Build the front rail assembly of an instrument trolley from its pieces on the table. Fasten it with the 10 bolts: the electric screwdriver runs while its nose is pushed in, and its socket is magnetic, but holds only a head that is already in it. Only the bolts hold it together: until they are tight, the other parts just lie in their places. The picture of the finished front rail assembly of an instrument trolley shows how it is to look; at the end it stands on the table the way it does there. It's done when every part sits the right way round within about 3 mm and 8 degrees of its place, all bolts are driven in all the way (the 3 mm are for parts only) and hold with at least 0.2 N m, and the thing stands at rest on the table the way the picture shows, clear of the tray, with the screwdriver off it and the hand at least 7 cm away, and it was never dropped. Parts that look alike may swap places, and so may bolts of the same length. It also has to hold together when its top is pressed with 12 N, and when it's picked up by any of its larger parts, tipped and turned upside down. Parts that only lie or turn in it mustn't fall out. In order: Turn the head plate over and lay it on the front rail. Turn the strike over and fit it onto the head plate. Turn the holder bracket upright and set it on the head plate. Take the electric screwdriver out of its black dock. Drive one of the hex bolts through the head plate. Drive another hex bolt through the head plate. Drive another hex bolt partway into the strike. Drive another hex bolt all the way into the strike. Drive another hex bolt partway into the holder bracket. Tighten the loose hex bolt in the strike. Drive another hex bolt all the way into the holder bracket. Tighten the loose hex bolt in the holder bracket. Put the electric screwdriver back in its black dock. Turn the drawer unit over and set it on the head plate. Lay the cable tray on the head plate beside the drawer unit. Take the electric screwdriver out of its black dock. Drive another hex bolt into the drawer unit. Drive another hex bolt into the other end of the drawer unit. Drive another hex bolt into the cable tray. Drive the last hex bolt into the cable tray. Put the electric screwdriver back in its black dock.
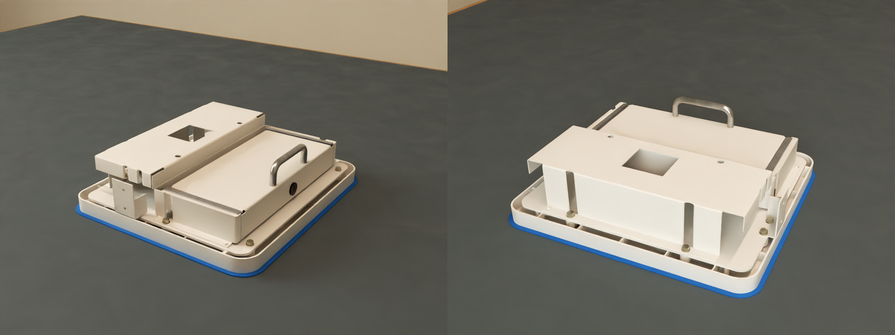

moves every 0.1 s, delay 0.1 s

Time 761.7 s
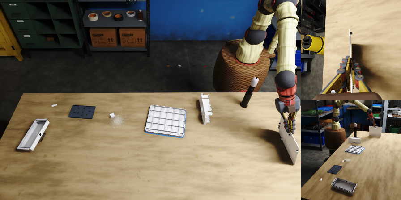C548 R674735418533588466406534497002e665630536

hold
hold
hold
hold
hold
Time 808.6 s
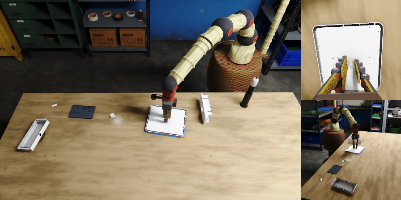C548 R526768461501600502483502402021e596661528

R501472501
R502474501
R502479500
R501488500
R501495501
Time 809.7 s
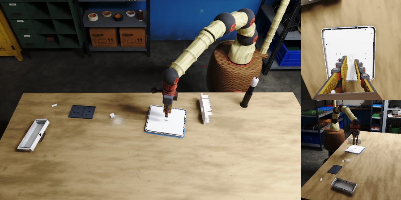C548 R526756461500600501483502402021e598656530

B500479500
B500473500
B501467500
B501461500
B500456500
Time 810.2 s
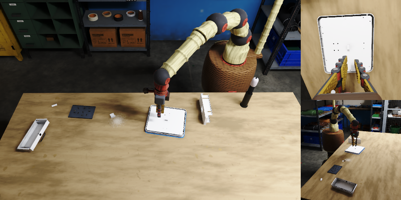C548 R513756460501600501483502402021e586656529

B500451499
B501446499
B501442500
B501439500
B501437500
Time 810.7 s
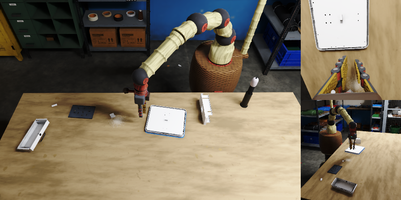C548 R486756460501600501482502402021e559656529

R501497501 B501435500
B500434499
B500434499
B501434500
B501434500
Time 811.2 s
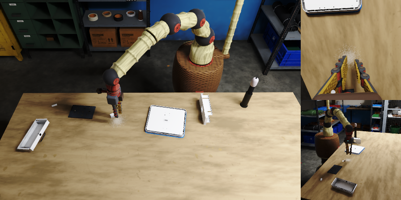C548 R451756460501600501482502402021e524656528

B501436500
B501438500
B501441499
B500445499
B500449500
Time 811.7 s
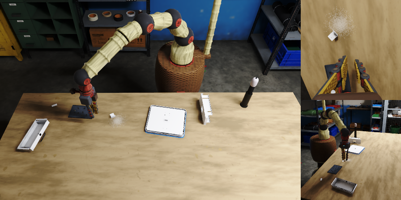C548 R418756459501600501482502402021e491655528

B501454500
B501459500
B500464500
B500470500
B500477500
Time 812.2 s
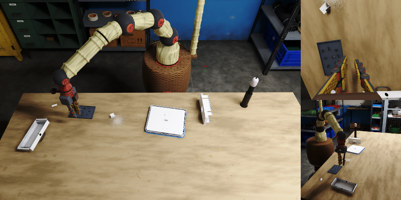C548 R394757459501600502482502402021e467655528

B500484500
B500490500
hold
hold
hold
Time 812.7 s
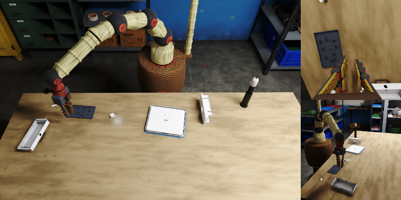C548 R386756459501600501482502402021e459655528

hold
hold
hold
hold
hold
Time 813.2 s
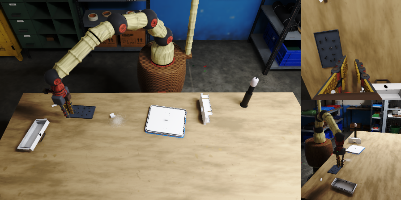C548 R386756459501600501482502402021e459656527

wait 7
R499498503500500500509
R492498509
R483498516500501500521
R477497521
R475496523499502500534
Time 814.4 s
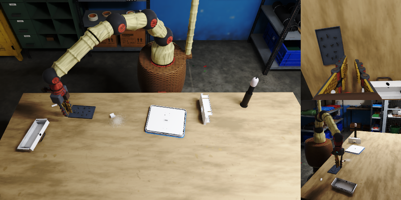C548 R382756462501600502482502402021e457656529

R475496523
R474496524500501501534
R474497524500501501500
R474498524500502500529
R474498524500502500500
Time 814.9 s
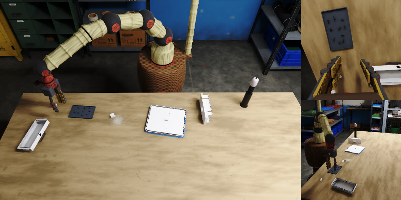C548 R368756474501600501479501402060e449659534

R474499524500502500523
R474499524
R475498523500501501513
R478497520500501501500
R484496516
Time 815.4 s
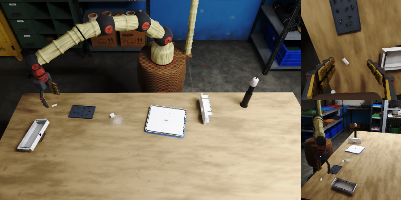C548 R353756486501600501476501403097e441664539

R493497509
R499498504
hold
hold
hold
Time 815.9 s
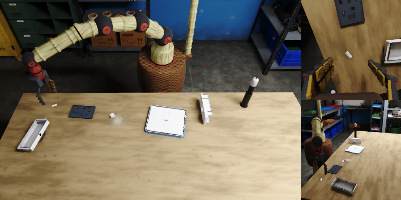C548 R349755490501600501476501403100e438666541

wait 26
R501498501500501500503
R502498501500505500500
R502499500500512500495
R502499500500520500500
R502500501500528500488
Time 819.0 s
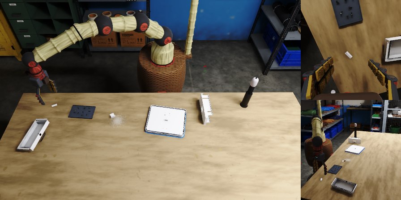C548 R349756490501600501468501405102e438666541

R502500502500532500500
R502500502500533500486
R501499501500534500500
R502499501500534500497
R502500501500534500500
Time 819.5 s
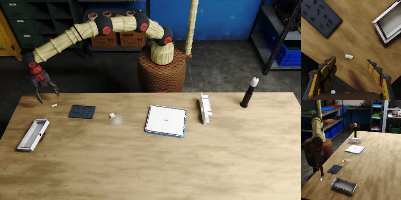C548 R349756490501600500421501439086e438666541

R502500502500534500500
R502500502500534500497
R502500501500534500494
R502500501500534501500
R502499501500534501500
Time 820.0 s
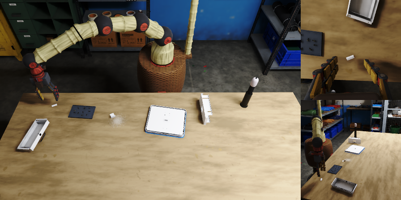C548 R350758490501600500400501498076e438666541

R502499501500534500500
R502500501500534500496
R502501501500534500500
R502499501500534500500
R502499502500534500500
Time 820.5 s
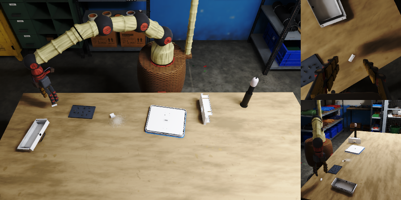C548 R350759489500600500418500558072e439666541

R502500502500534500500
R502500502500534500500
R502500501500534500503
R502500501499534500500
R502500501499534500500
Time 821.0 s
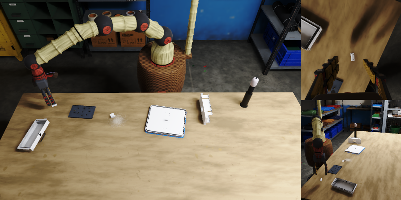C548 R350760489499600500469500595072e439666541

R502499502500534500500
R502499501500534500503e498510498
R502500501500534500495
R502500501500534500500
R501498501500534500500
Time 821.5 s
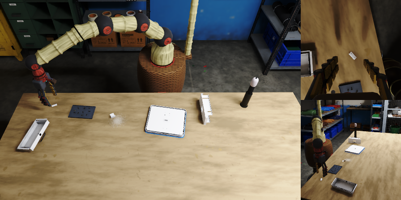C548 R351761489499600500532500595075e439666541

R502500501500534500505
R502501501500533500500
R502499501500532501500
R502499502500527501514
R502499502500520500500
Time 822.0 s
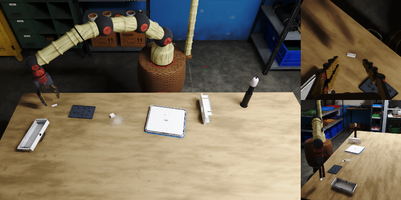C548 R350761489499600501581500558070e439666541

R502499501500512500500
hold
R501498501500501500503
R501498501500500500494
R501498501
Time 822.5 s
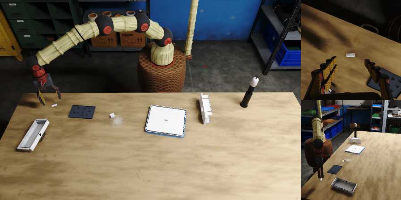C548 R350762489499600501591500540085e439666541

hold
hold
hold
hold
hold
hold
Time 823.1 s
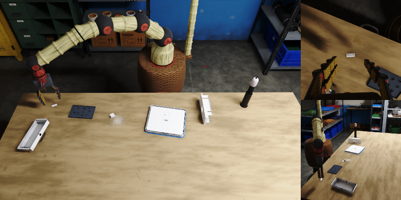C548 R350762489499600501591500540073e439666541

hold
hold
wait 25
R501498501499500500489
R501501501
R501506501500500500479
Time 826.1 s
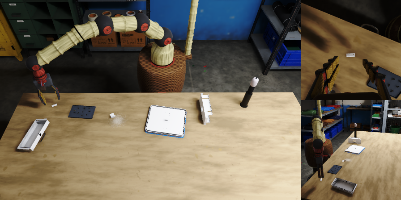C548 R350762489499600501591501541070e439666541

R501510502
R501511502500500500472
R501511502
R501512501
R501513502
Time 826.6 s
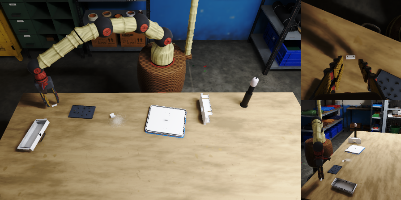C548 R350768489499600501591500541041e438668541

R501512502
R501507502
hold
hold
hold
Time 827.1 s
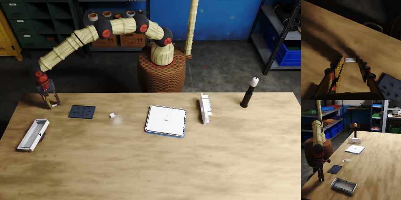C548 R350773490499600501591500541042e438671540

hold
R501499501
R501500501
R501501501
R501501500
R501502500
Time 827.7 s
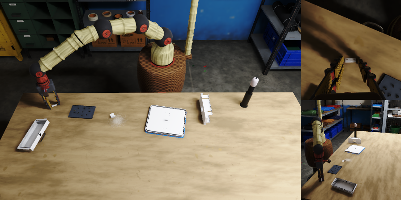C548 R350774490499600501591500541042e437671540

R501502501
R501498501
hold
R501498501
hold
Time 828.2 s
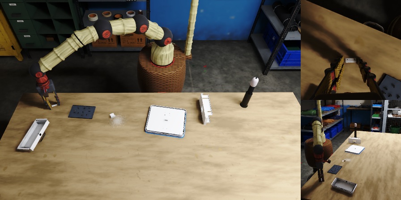C548 R350774489499600501591500541042e437672540

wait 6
R501498501500500500460
R501498501500500500460
R501498501500500500460
hold
R502498501500500500461
hold
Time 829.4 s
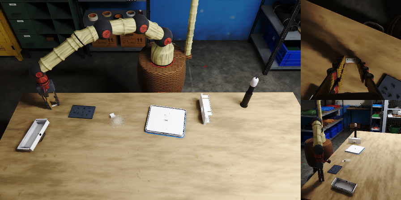C548 R350774490499600501591500541031e437671540

R501498501
hold
hold
hold
hold
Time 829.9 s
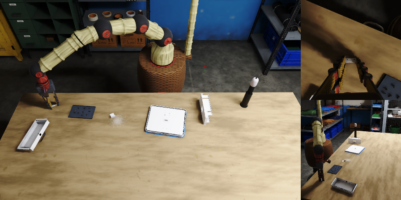C548 R350774490499600501591500541030e437671540

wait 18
R502494501
R503484501
R509477499499499499500
R524479494498496494500
R539485489498493490500
R547488486498492488500
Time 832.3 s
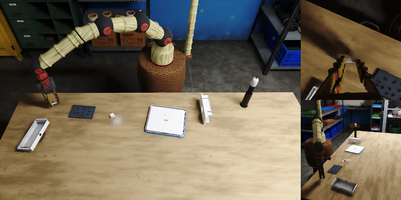C548 R355767488502600499590498543030e440666541

R550489485497491488500
R552490485496491487500
R553491485495491487500
R551492484495491487500
R550493484495491487500
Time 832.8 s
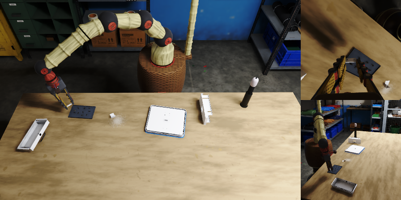C548 R381763480523597496580483557030e447659539

R551494484494491486500
R552495484494492486500
R551495484494492487500
R552497484493492488500
R552498485492492487500
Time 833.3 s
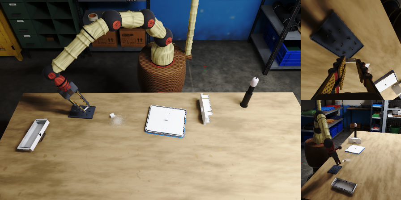C548 R408761472546589492565473571030e452656536

R552498486492493487500
R551498486492493487500
R550498486492493488500
R550499486491493488500
R550500487491494488500
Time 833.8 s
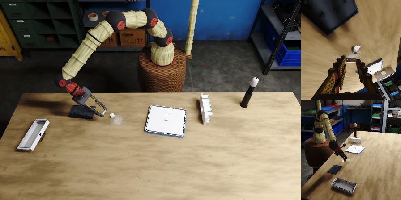C548 R435760464565575489548471583030e457655532

R551499487491494488500
R551499486490494488500
R551498484490495488500
R551499484490495488500
R550499484489495488500
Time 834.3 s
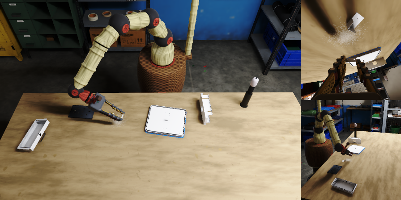C548 R461760456581557486532477592030e463657527

R551499485489496488500
R551499486489497488500
R552499486489497488500
R552499485489497488500
R548500485490498489500
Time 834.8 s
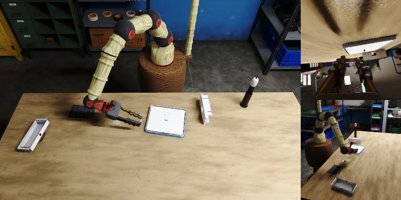C548 R488760448592536484521490597030e469661519

R540505487491499491500
R529511492493499493500
R515516497
R504515500
R501508502
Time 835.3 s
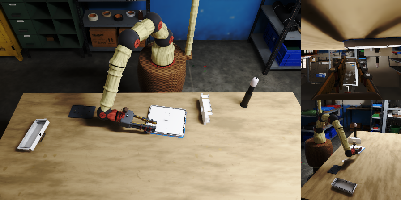C548 R506764442596520483517500599030e474670511

hold
hold
hold
hold
hold
hold
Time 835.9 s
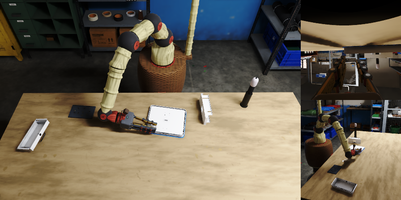C548 R506767442596520483517500598030e474671511

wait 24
R501499501
R501501501500500501500
R500503501
R500503501501500501500
R501503501501500501500
R502502501
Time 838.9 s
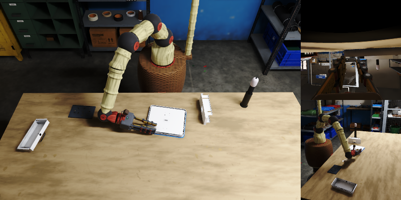C548 R506768442596522483517499598030e474672511

R501502502
R500502501
R500502501
R501502500
R501502501
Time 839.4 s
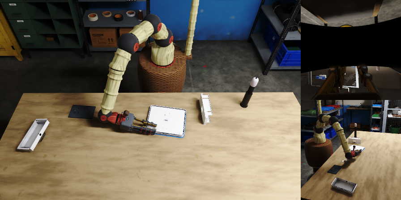C548 R506771442596522483517499598030e473673510

R501502501
R501498501
hold
hold
hold
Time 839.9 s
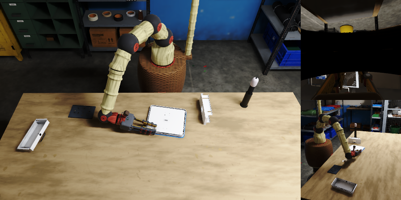C548 R506771442596522483517499598030e473674510

hold
hold
R501498501500500500514
R500498501500500500510
hold
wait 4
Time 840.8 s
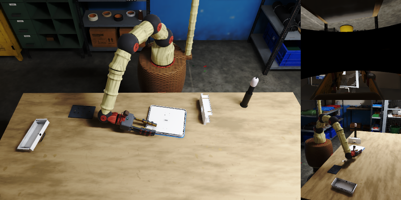C548 R506771442596522483517499598040e473674510

hold
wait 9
R501494501
R501486501
R501479501500500504505
R502476501502500511500
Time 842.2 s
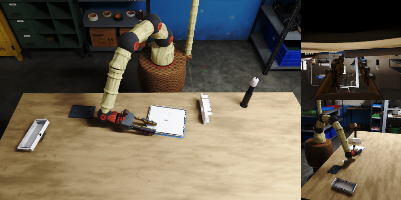C548 R506767442596523483518499598040e474672511

R503480501503500519508
R504488500505499526500
R504493500506499530513
R504495499506499531500
R504495500506500531505
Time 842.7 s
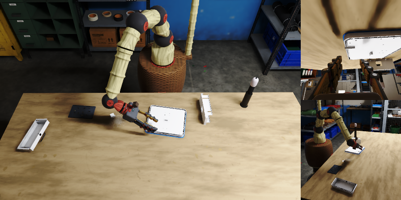C548 R507761442578561487518499598054e485650519

R504494500506500532500
R504493501505499532505
R504493500505499532500
R503495500506499531505
R503494500506499529500
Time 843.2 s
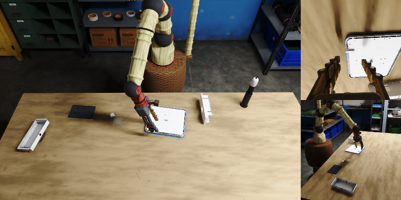C548 R509759442533594494518500598066e505633528

R502495500504500525500
R501495500503500519500
R501497502502500512500
hold
R499499501501500501505
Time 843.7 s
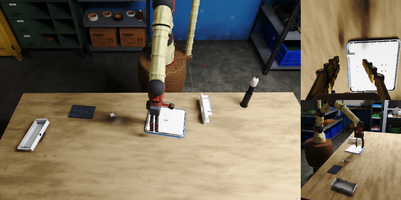C548 R509758441498600499518501598068e517629529

hold
hold
hold
hold
R500498502500500500497
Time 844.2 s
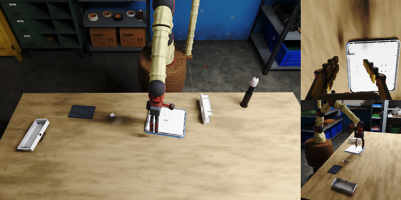C548 R509758441498600500518500598073e517629529

hold
hold
R500499501500500500507
R500499500500500500514
hold
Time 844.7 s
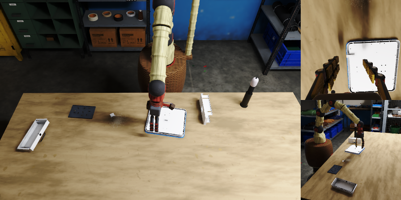C548 R509758441498600500518500598070e518629529

R499498501
hold
R499498501499500500494
hold
hold
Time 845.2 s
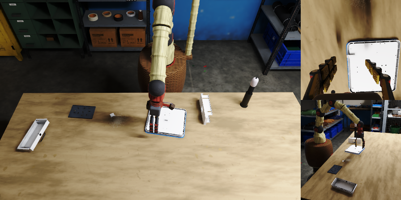C548 R509758441498600500518501598085e518629529

hold
hold
hold
hold
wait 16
R500500501500499500489
